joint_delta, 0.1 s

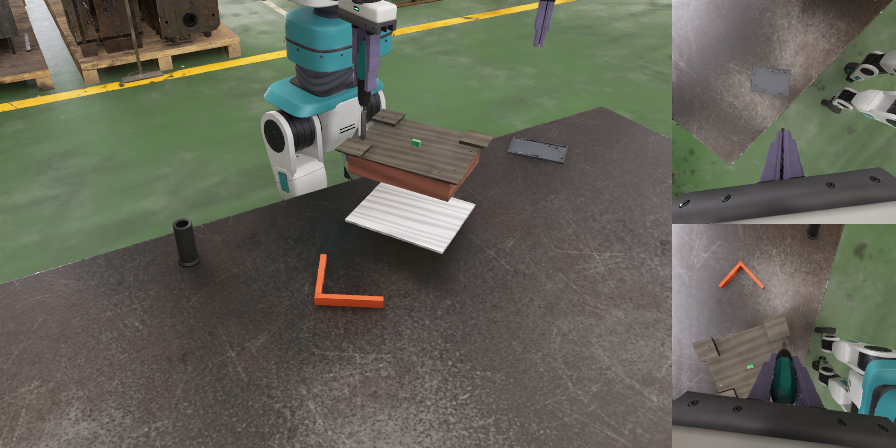R joints 128 53 -115 116 -67 86 154, 393 -237 317, 1 0 -100, -99 11 -1, 27. L joints 69 73 -55 110 -91 106 -15, 400 390 261, -1 1 -100, -76 -65 0, 2. Torso joints 403. Base. Camera 1230 -1032 802, -61 52 -59, 65 76 0

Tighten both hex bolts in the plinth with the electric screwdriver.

R513491497489514509465490 L500500500500500500500498 B500500500
